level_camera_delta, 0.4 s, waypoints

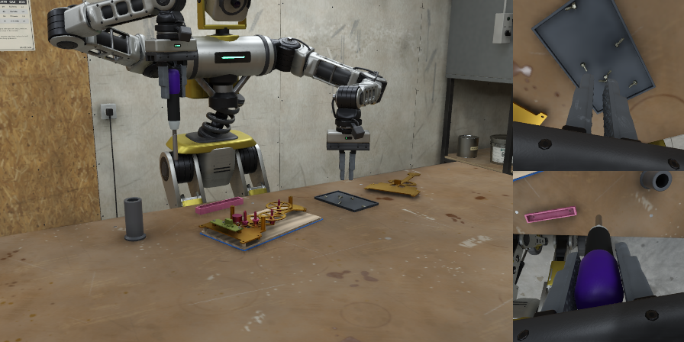R -193 136 1236, 0 100 0, -73 0 -68, 34. L 241 376 1382, 0 100 0, -99 0 10, 11. Base. Camera 450, 0 25 97, 100 1 0

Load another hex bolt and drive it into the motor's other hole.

R500499500500500500466 L510508512500439500500 B500500500
